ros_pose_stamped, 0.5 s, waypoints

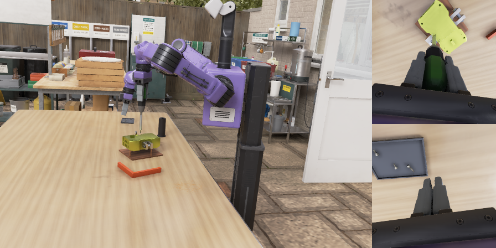R 598 -348 828, 17 6 -98, -29 96 1, 6. L 412 99 1017, 0 0 -100, 26 97 0, 32. Base. Camera 132 1656 1320, 4 -97 -25, -100 -6 7
right_pose: {position: {x: 0.5981, y: -0.3481, z: 0.8284}, orientation: {x: -0.147, y: 0.985, z: 0.019, w: 0.087}}
right_gripper: {position: 0.0064}
left_pose: {position: {x: 0.4122, y: 0.0988, z: 1.0165}, orientation: {x: 0.131, y: 0.991, z: 0.000, w: 0.002}}
left_gripper: {position: 0.0322}
base: {forward: 0.0000, left: 0.0000, turn_left: 0.000}

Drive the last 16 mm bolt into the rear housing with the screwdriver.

right_pose: {position: {x: 0.6176, y: -0.3818, z: 0.7986}, orientation: {x: -0.299, y: 0.932, z: 0.064, w: 0.196}}
right_gripper: {position: 0.0082}
left_pose: {position: {x: 0.4123, y: 0.0989, z: 1.0185}, orientation: {x: 0.131, y: 0.991, z: 0.000, w: 0.002}}
left_gripper: {position: 0.0261}
base: {forward: -0.0002, left: 0.0000, turn_left: -0.001}
